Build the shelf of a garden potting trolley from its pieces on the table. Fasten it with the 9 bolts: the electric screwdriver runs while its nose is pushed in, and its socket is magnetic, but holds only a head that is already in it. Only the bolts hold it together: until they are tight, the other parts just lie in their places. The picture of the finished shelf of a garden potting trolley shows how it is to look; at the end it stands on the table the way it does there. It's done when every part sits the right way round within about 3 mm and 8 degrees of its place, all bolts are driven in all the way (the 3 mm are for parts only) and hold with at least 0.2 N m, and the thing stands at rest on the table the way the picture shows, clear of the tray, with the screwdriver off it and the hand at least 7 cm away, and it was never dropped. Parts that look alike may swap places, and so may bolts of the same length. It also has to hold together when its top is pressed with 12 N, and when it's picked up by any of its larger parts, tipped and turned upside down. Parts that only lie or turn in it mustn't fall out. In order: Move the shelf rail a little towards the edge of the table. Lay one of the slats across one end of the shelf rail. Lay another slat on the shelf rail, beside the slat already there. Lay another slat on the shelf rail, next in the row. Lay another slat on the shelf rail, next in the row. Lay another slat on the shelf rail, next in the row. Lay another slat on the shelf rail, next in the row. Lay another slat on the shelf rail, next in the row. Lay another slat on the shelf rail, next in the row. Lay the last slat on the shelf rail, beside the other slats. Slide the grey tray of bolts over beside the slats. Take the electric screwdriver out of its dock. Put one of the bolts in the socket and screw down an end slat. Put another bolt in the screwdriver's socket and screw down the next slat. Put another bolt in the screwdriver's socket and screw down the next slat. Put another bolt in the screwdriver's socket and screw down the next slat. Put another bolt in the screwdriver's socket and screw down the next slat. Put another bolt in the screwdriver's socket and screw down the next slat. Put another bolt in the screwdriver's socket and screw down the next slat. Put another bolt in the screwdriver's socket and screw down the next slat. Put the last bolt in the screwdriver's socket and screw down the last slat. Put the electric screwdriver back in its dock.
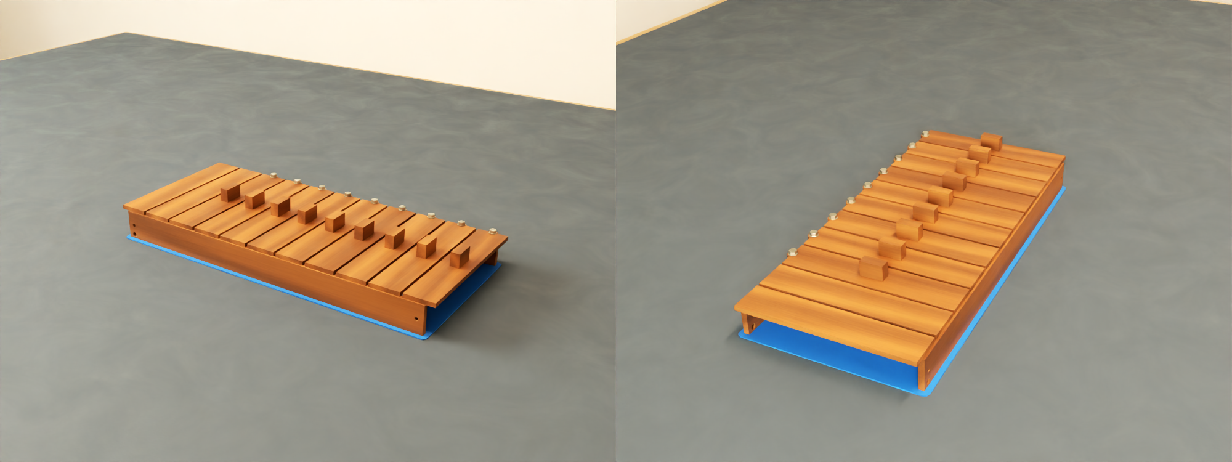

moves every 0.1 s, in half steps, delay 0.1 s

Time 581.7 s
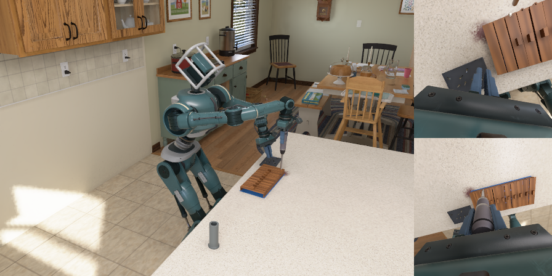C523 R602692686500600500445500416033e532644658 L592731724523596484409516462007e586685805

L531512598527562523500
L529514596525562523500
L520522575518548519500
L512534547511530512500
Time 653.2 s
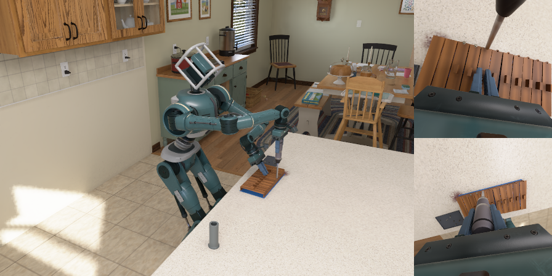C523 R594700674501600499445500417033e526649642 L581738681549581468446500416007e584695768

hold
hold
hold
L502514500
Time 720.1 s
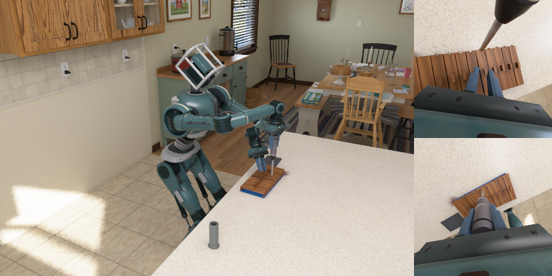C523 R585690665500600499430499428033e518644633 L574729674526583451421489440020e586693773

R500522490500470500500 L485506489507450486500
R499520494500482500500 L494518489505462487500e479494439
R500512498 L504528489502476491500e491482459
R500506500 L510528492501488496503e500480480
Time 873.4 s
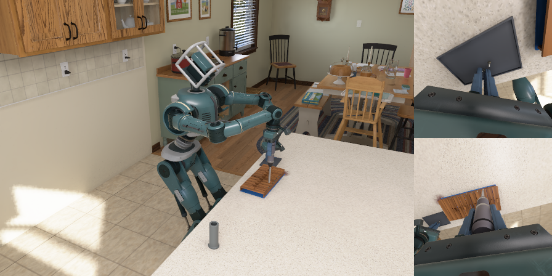C523 R579692649500600500445500417033e510651623 L593745741490597521407498463006e592666800

hold
L502502500500500500505
hold
hold
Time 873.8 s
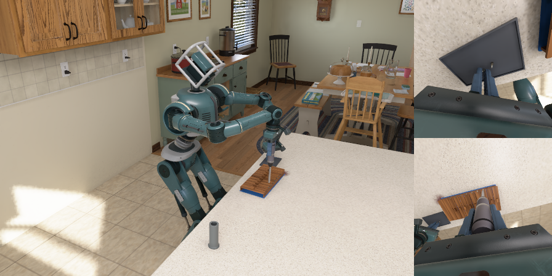C523 R579692649500600500445500417033e510651623 L594746742490597521407498463011e591666800

hold
hold
L498492500
L500484502
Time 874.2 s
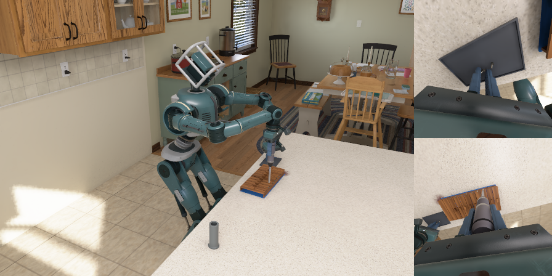C523 R579692649500600500445500417033e510651623 L594746742490597521407498463011e591666800

L500482502493504497500
L500488500487508497503
L500488502478514494500
L501484504474518491496
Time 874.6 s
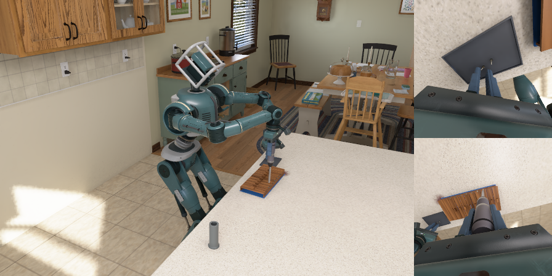C523 R579692649500600500445500417033e510651623 L594743742492599515406498467014e591665803

L501484504476516491500
L500490502482510494500
L500496500
L500498500498502500500
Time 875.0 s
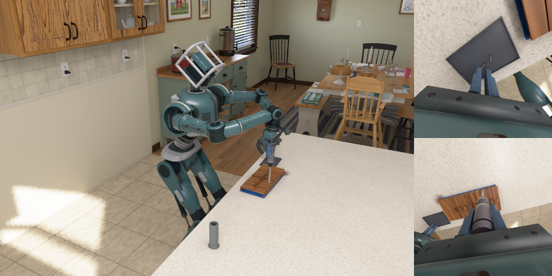C523 R579692649500600500445500417033e510651623 L594740743499600501403499476008e587664813

hold
hold
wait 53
L500504502500498500500
L500508502500494500505e500496500
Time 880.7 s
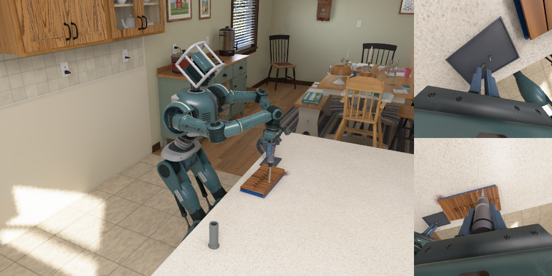C523 R579692649500600500445500417033e510651623 L594740743498600500403498477008e587664814

L499516504500490500500
L499522506500486500500
L499526506500486500497
L501522504
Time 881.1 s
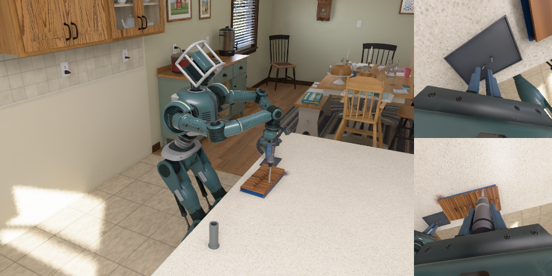C523 R579692649500600500445500417033e510651623 L594743743498600501405498470013e587664814

L500514500
L500510500
hold
L500502500500500500489
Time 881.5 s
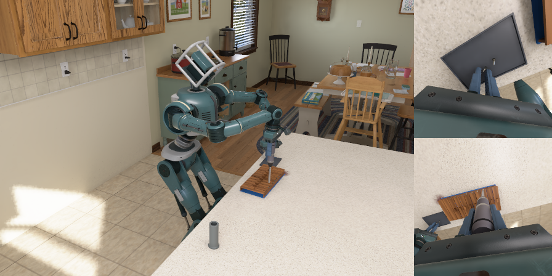C523 R579692649500600500445500417033e510651623 L594746744498600500406499467010e587666813

hold
hold
hold
hold
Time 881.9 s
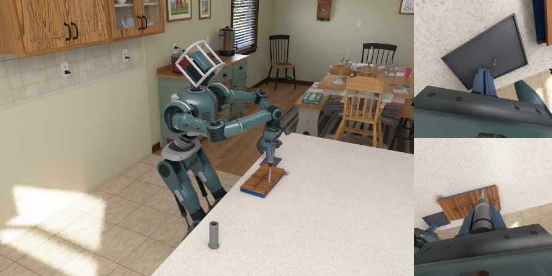C523 R579692649500600500445500417033e510651623 L594746744499600500406499467002e587666813

L498502500
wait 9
R500496500 L498494500
R500494500 L498482500
R500490500 L501458494498490500500
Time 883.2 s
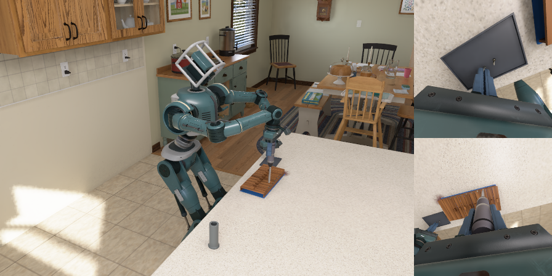C523 R579692649500600500445500417033e510651623 L594746744498600500406499467002e587665814

R500486500 L497438488497478503500
R500484502 L495440478491460506500
R500484502 L492454471488440511500
R500484502 L491470465487428515500
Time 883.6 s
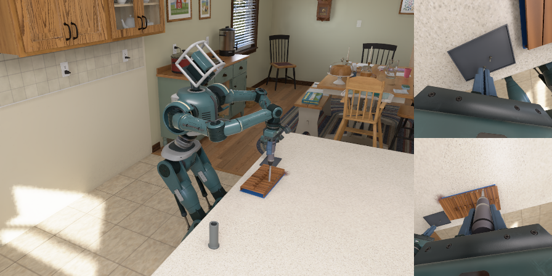C523 R579690649500600500445500417033e510650624 L593736741497600497412496453002e586662815

R498484500 L490482463487426517500
R498484502 L490492463490426519500e503500493
R498484502 L490496463490426521500
R497484505 L492496461490424522500
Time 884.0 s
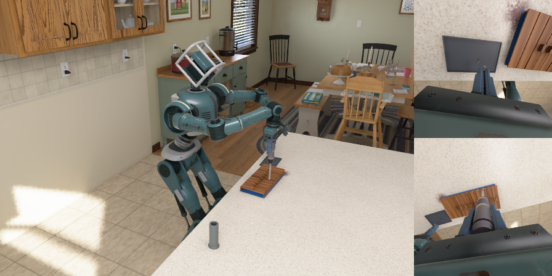C523 R579687650500600500445500417033e510648624 L592731734490598485449482416002e587663815

R495486505 L489498459491422526500
R495484507e496482501 L489498459492420530500
R495484507 L489498459495420534500e502508491
R495486507 L492498461496422538500
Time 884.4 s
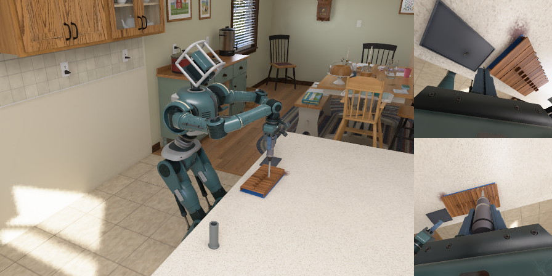C523 R578684651500600500445500417033e510646624 L590731725484594471506472404002e587665814

R495488507 L491496459498424539500
R496490509 L489500459499426541500
R496488511 L489496459501428543500
R494488511 L490496461501428545500e504508489
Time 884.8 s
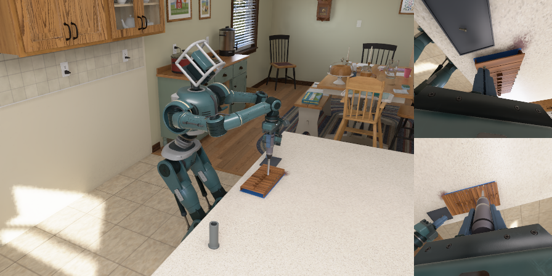C523 R577682652500600500445500417033e510644624 L589730716478588459562480424002e587667811

R492490510e496492501 L491494459502430547500
R492492510 L492494461505430550500
R492492512e496484499 L492494461505432554500
R493492514 L492496461508434556500
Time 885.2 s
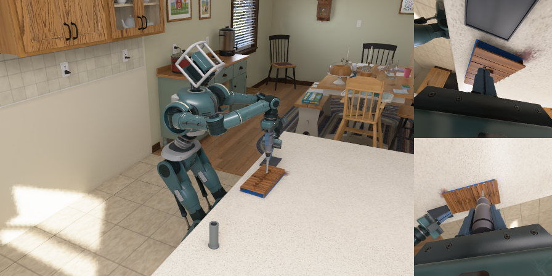C523 R576680654500600500445500417033e510643624 L587729708473581448593509466002e588670809

R492494512e494480501 L492498461508438558500
R492496512 L492498461509440560500
R494492511 L492494461509442561500e503512483
R495490513 L490492461511444563500
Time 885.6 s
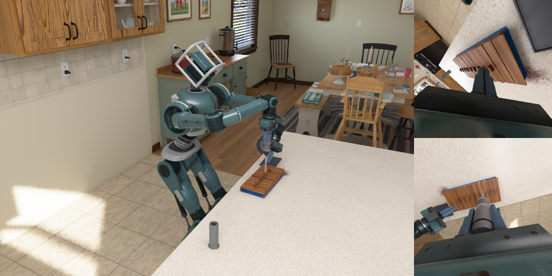C523 R574679657500600500445500417033e509639624 L586729700467571438587548510002e589673806

R495492513 L490494461512446565500
R495494513 L490496461514448567500
R494494511 L490496461515450568500
R493494508 L490494461515454570500e501514477
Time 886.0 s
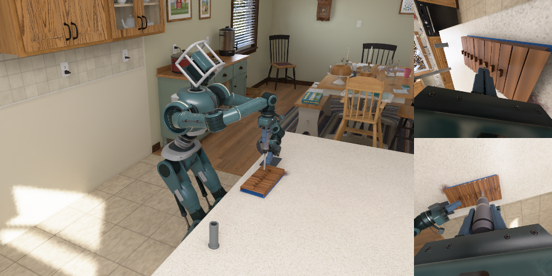C523 R573678660500600500445500417033e509638625 L584728692463560430545578543002e589676802

R495494505 L490496463515456572500
R499496504 L492494461517458572500
L492494461518462574500
L492492461518464574500e491536477
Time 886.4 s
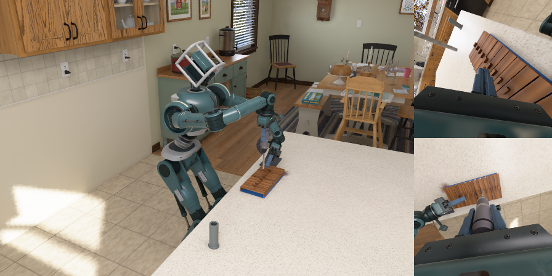C523 R572677661500600500445500417033e509638625 L582727684458548423485580558002e589680797

L492494463518468574500e484550481
L491494467517472572500e479552480
L493496469517476568500e477548480
L493496469515480560500e479544478
